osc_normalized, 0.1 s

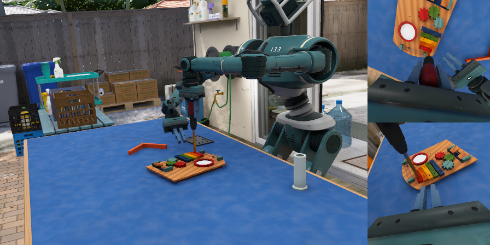R 506 -103 69, 7 82 -56, 100 -9 0, 12. L 478 -25 193, 0 0 -100, 34 -94 0, 35. Base. Camera 1083 1354 520, -37 -90 -23, -92 39 -7

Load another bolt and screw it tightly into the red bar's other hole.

[0.000, 0.000, 0.000, 0.000, 0.000, 0.000, 0.78, 0.000, 0.000, 0.000, 0.000, 0.000, 0.000, 0.99, 0.000, 0.000, 0.000]
